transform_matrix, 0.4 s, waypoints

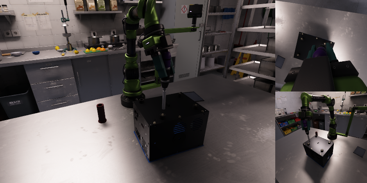R 467 -66 357, 39 13 -91, 34 -94 1, 35. Camera 886 -369 524, -83 38 -42, 43 90 -3
matrix: 0.857 0.341 0.386 0.467 0.316 -0.940 0.130 -0.066 0.408 0.010 -0.913 0.357; gripper: 0.035

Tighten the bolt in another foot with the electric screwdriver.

matrix: 0.857 0.341 0.387 0.467 0.315 -0.940 0.131 -0.059 0.408 0.009 -0.913 0.359; gripper: 0.000
